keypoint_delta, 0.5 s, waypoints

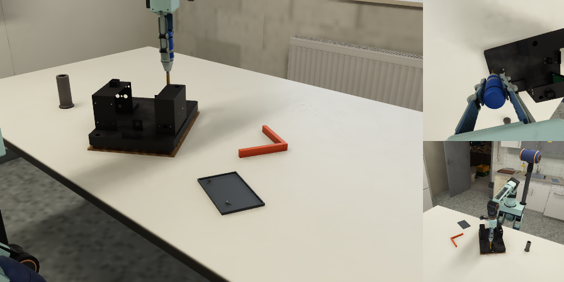R -130 322 1308, 0 100 0, -18 0 -98, 36. Base. Camera 514, 0 42 91, 100 0 0

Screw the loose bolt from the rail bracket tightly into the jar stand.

R499503501494501466506501534 B500500500
